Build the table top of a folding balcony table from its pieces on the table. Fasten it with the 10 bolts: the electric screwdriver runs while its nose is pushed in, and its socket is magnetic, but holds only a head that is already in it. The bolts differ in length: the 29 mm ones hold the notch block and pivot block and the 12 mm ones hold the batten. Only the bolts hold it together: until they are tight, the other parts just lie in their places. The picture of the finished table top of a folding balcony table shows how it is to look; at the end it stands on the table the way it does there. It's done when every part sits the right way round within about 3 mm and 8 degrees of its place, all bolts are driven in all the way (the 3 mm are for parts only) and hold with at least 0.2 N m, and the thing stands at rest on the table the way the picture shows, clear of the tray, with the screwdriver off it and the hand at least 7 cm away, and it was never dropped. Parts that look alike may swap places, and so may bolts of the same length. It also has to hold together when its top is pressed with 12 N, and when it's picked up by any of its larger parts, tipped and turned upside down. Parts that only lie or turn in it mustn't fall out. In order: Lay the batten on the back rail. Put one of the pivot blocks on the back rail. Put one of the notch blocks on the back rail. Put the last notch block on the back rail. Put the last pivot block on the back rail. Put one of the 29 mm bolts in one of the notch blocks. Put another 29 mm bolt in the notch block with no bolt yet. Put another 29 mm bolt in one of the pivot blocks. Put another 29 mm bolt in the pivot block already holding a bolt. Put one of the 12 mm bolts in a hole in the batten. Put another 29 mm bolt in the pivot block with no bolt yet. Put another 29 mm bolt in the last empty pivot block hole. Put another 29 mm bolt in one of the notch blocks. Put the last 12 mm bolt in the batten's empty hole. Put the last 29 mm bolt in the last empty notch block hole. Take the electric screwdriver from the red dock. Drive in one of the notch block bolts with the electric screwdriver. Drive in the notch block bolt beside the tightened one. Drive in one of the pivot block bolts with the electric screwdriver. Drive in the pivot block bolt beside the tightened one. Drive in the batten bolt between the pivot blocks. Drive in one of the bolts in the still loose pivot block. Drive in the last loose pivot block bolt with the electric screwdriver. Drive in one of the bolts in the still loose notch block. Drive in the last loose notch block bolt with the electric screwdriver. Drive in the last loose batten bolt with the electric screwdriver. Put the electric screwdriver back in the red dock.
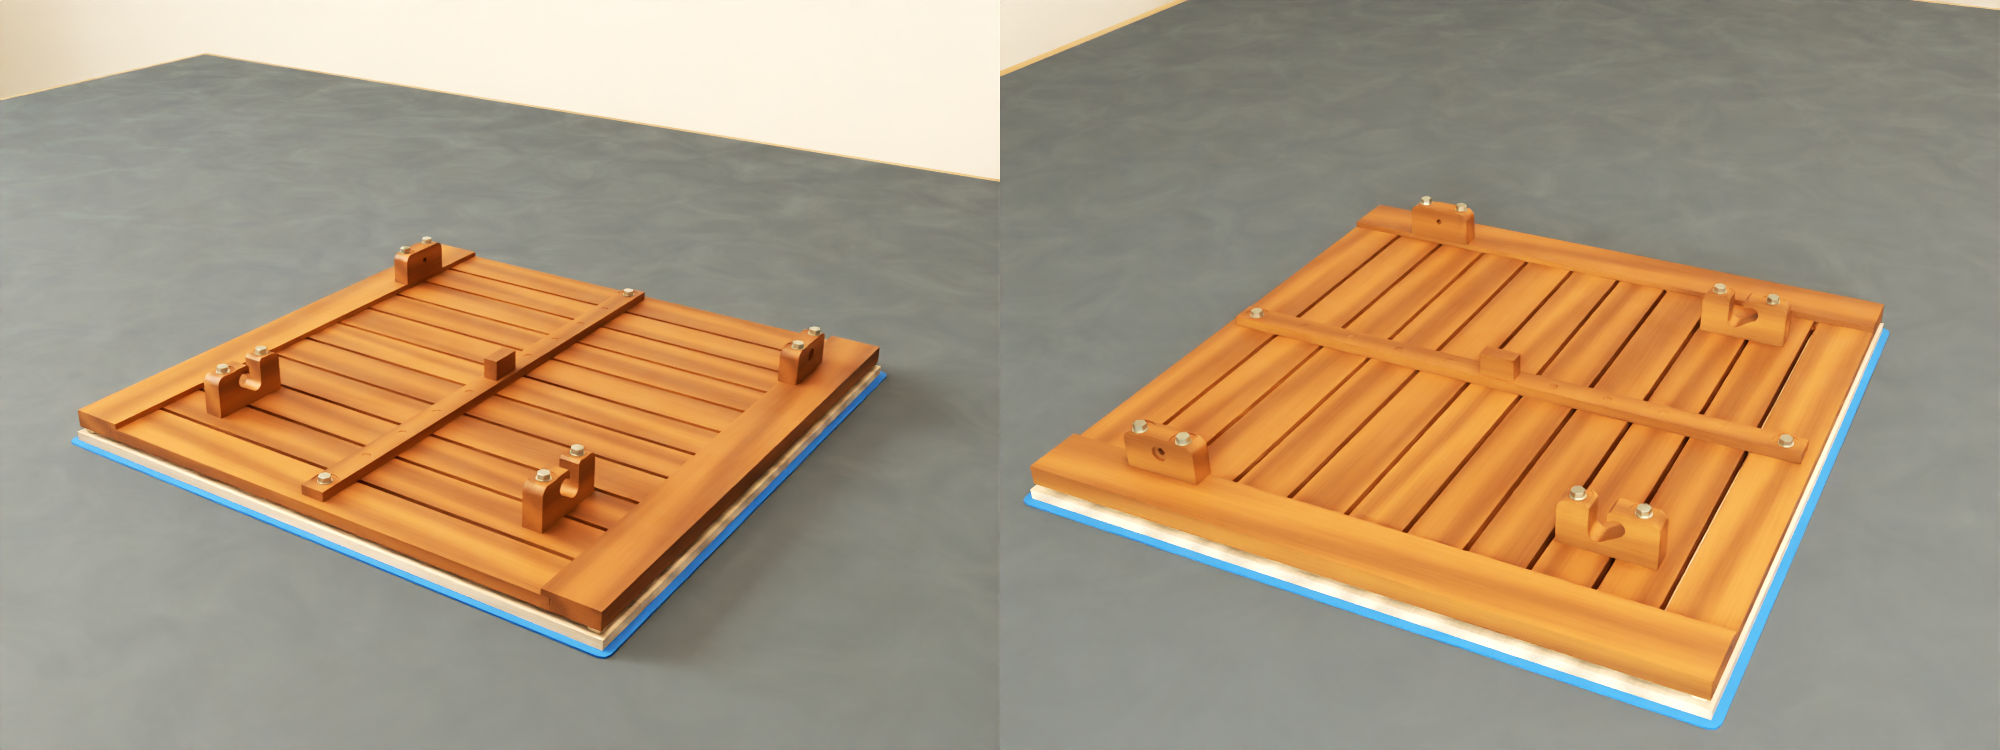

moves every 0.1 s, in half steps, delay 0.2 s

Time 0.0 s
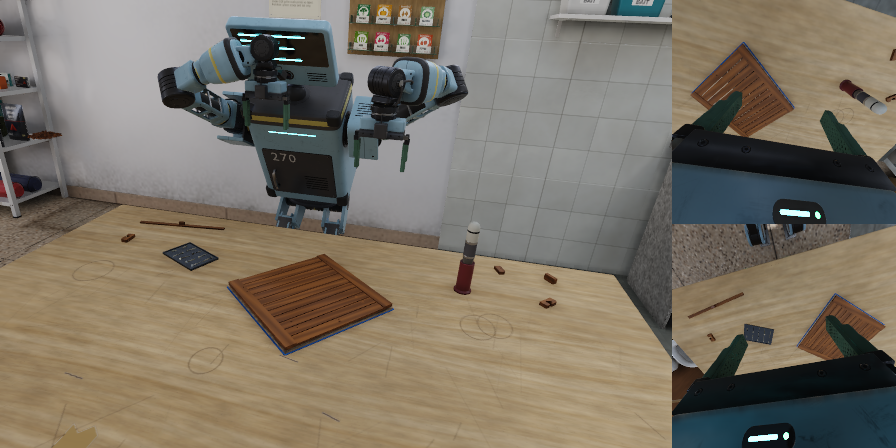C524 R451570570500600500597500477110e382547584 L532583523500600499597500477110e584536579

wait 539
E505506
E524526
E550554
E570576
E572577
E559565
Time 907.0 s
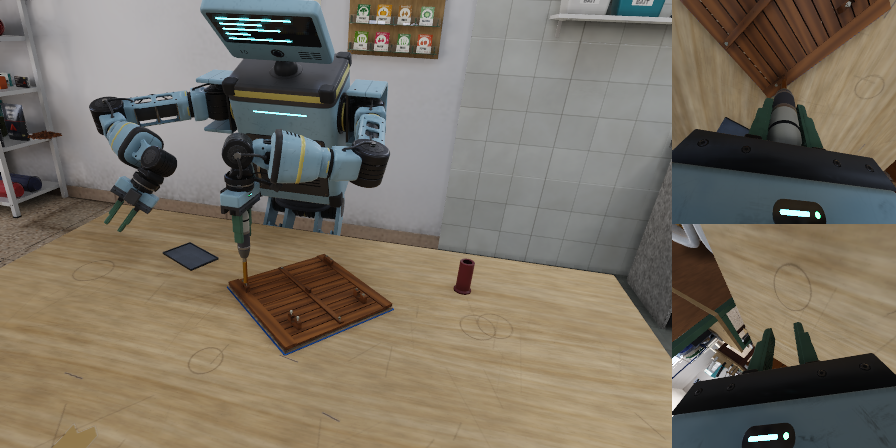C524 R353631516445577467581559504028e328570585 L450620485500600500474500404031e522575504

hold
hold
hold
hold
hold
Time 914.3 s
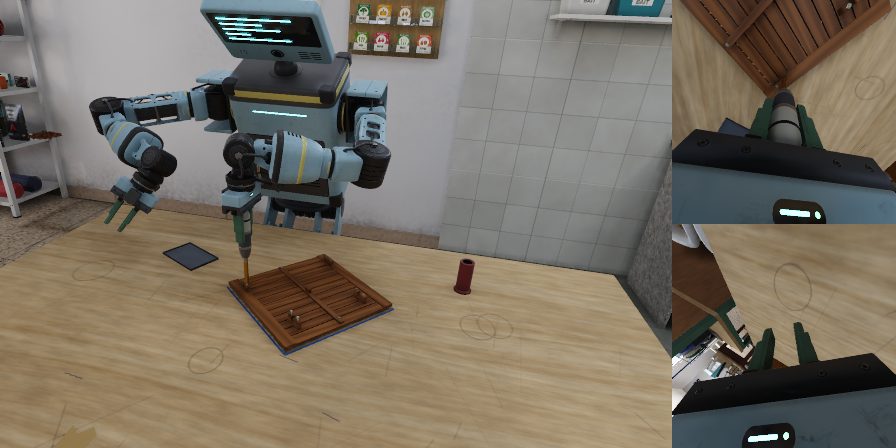C524 R353631516445577467581559504028e328570585 L450620485500600500474500404031e523575504

L537488468
L554496452
L562500443
L564498441
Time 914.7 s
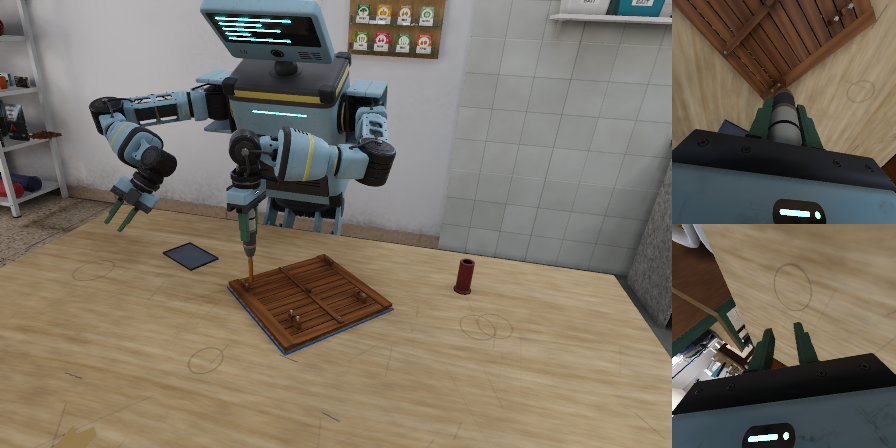C524 R353631516445577467581559504028e328570585 L457617479500600500474500404031e528574504

L563494439
L562490441
L559492448
L553494456
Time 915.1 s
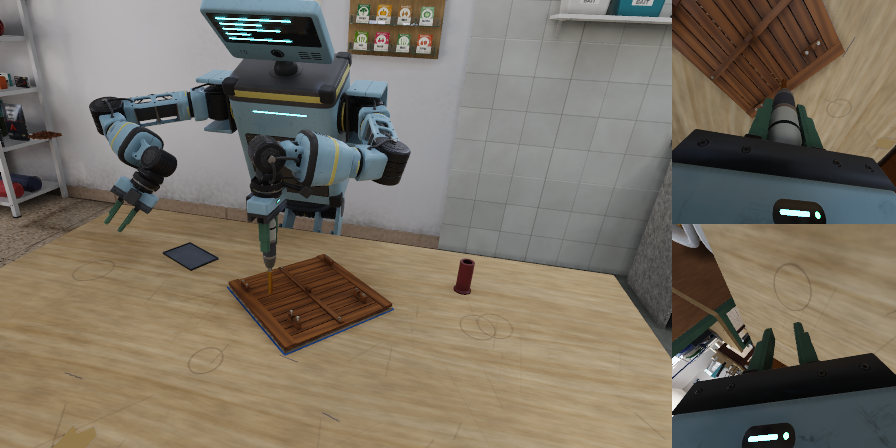C524 R353631516445577467581559504028e328570585 L469617467500600500474500404031e534573504

L542498463
L528500472
L515504486
L505504495
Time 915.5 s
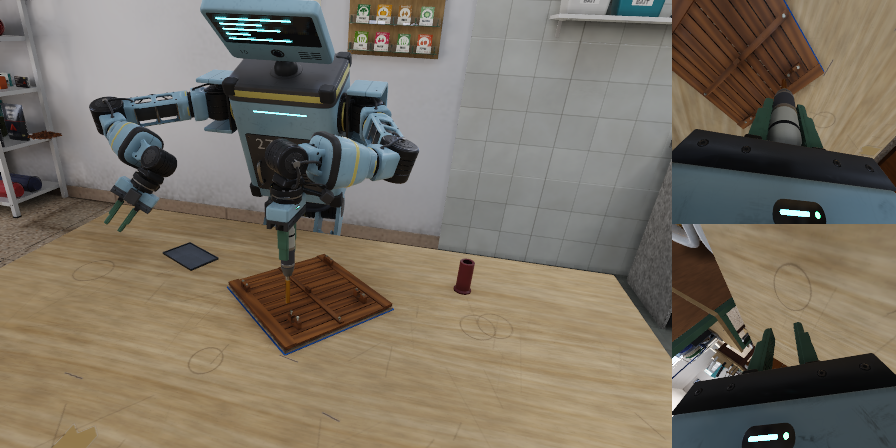C524 R353631516445577467581559504028e328570585 L481616457500600500474500404031e540572504

L502504500500500502500
L500500500
hold
hold
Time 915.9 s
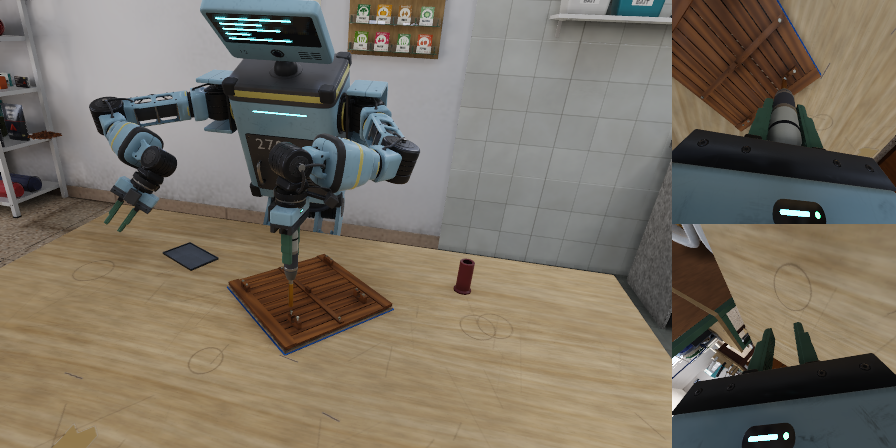C524 R353631516445577467581559504028e328570585 L481617457499600500474500404031e540572505

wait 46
L500500500
L500504498
L499506496
L500506498
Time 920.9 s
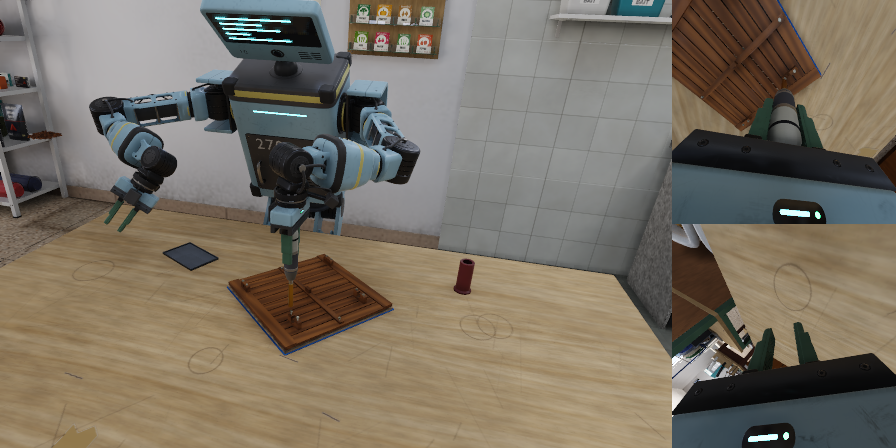C524 R353631516445577467581559504028e328570585 L481618456499600500474500404031e540572505

L500506500
L502508501
hold
L502502500
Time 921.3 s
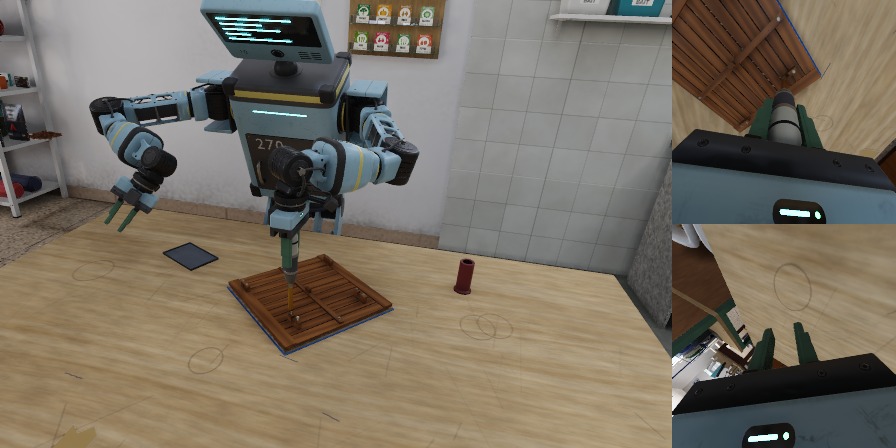C524 R353631516445577467581559504028e328570585 L481620456499600500474500404031e540573505

L500500500
L500502500
L500504500
L500506500
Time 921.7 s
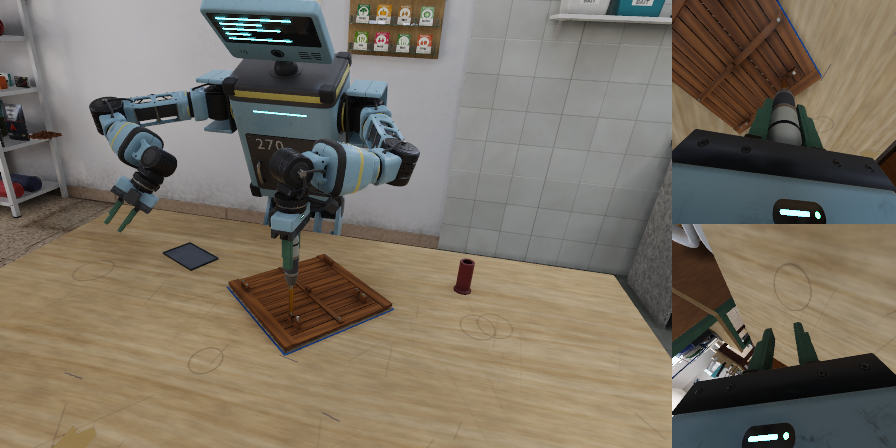C524 R353631516445577467581559504028e328570585 L482620456499600500474500404031e540574505

L500498500
hold
hold
hold
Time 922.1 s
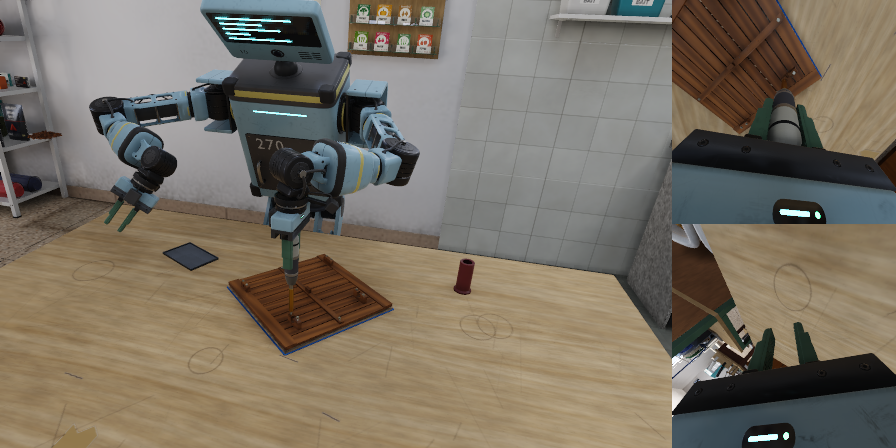C524 R353632516445577467581559505028e328570585 L482620456499600500474500404031e540574505

hold
hold
hold
hold
hold
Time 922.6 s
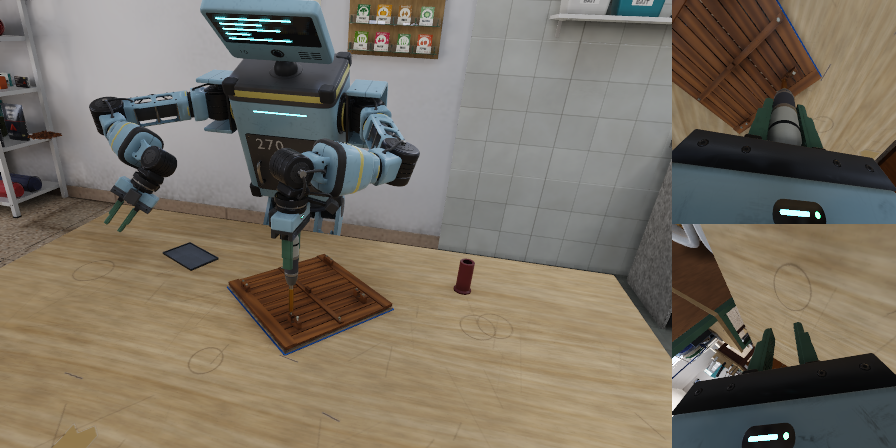C524 R353631516445577467581559504028e328570585 L482620456499600500474500404031e540574505

L500500500
L500506500
L500512502
L502514501
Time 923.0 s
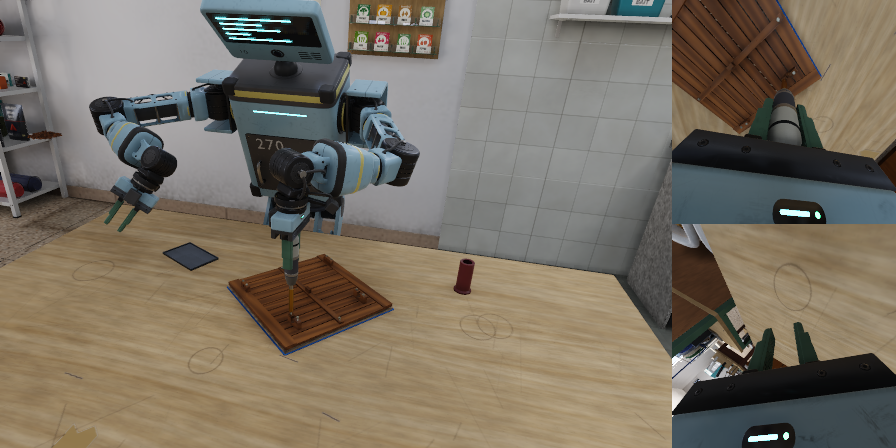C524 R353631516445577467581559504028e328570585 L482620456499600500474500404031e540574505

hold
L502510501
L500510500
hold
